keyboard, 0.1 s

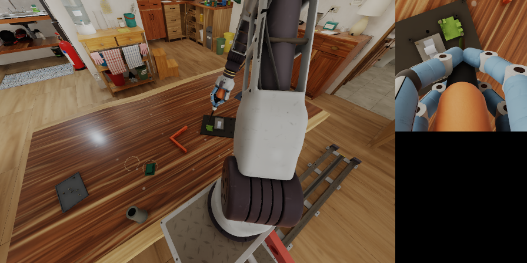R 109 465 601, -29 94 -21, -87 -16 47, 0, tips 20 -4 146, 18 9 146, -18 7 146, -18 -6 146. Base. Head -34 50. Camera 1383, 0 77 64, 100 0 0

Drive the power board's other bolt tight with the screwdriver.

> a3 s1
